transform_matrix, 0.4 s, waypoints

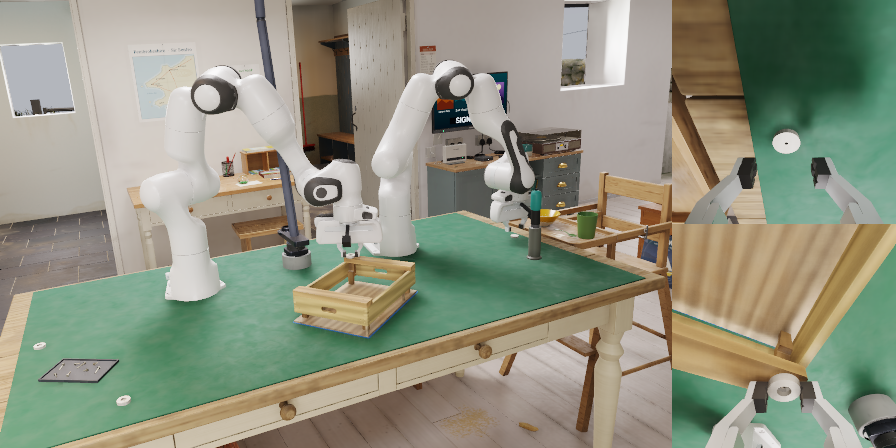R 271 83 106, 0 0 -100, -50 -87 0, 27. L 170 804 39, 0 0 -100, 0 -100 0, 48. Camera 1746 -580 650, -89 37 -27, 40 91 -6
right matrix: 0.867 -0.498 -0.002 0.271 -0.498 -0.867 -0.002 0.083 -0.001 0.002 -1.000 0.106; gripper: 0.027
left matrix: 1.000 -0.005 0.001 0.170 -0.005 -1.000 0.002 0.804 0.001 -0.002 -1.000 0.039; gripper: 0.048

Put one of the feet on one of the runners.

right matrix: 0.866 -0.501 0.002 0.271 -0.501 -0.866 0.010 0.085 -0.003 -0.010 -1.000 0.106; gripper: 0.040
left matrix: 1.000 -0.005 0.001 0.168 -0.005 -1.000 0.002 0.805 0.001 -0.002 -1.000 0.039
